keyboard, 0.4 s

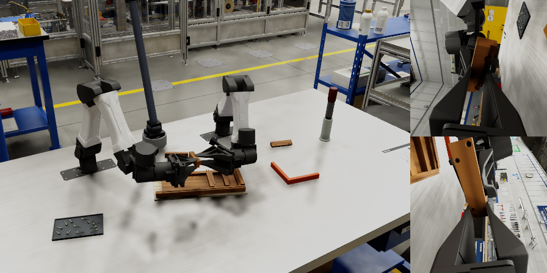R -17 720 1151, 95 7 29, 3 -99 16, 21. L -7 728 1191, -86 -12 -50, -4 98 -17, 21. Camera 873, 1 48 88, 100 -2 0

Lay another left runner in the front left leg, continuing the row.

R> a1 w1 z15 L> x10
